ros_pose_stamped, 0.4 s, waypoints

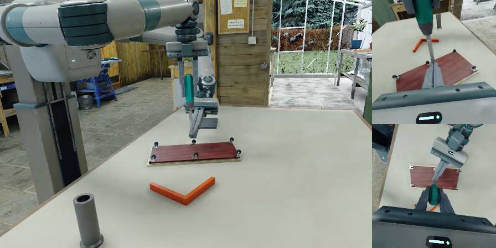R 599 -74 988, 0 0 -100, 96 29 1, 28. L 600 -60 836, 0 -86 -52, -100 0 0, 1. Base. Camera 882 -897 1156, -33 89 -30, 94 33 -5
right_pose: {position: {x: 0.5991, y: -0.0740, z: 0.9877}, orientation: {x: 0.595, y: 0.803, z: 0.002, w: 0.001}}
right_gripper: {position: 0.0281}
left_pose: {position: {x: 0.5998, y: -0.0596, z: 0.8362}, orientation: {x: 0.617, y: -0.615, z: 0.347, w: 0.347}}
left_gripper: {position: 0.0011}
base: {forward: 0.0000, left: 0.0000, turn_left: 0.000}

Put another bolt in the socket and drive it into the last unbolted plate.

right_pose: {position: {x: 0.6005, y: -0.0734, z: 0.9885}, orientation: {x: 0.925, y: 0.381, z: -0.002, w: -0.003}}
right_gripper: {position: 0.0002}
left_pose: {position: {x: 0.6001, y: -0.0597, z: 0.8362}, orientation: {x: 0.618, y: -0.615, z: 0.347, w: 0.347}}
left_gripper: {position: 0.0000}
base: {forward: 0.0000, left: 0.0001, turn_left: 0.000}
